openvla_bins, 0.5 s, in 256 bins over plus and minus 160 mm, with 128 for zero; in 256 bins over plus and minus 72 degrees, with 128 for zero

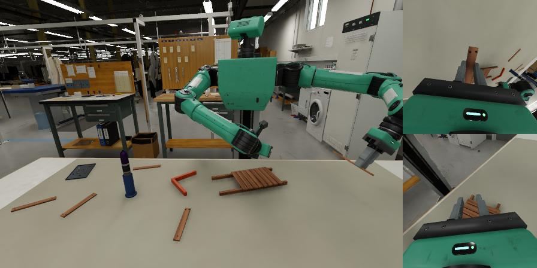R 277 76 860, 59 24 77, 72 26 -64, 32. L 546 105 669, -48 83 27, -84 -35 -42, 19. Base. Camera 515, -4 -94 -33

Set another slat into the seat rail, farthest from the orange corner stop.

108 105 116 181 169 127 74 46 86 142 114 150 165 1 128 128 128
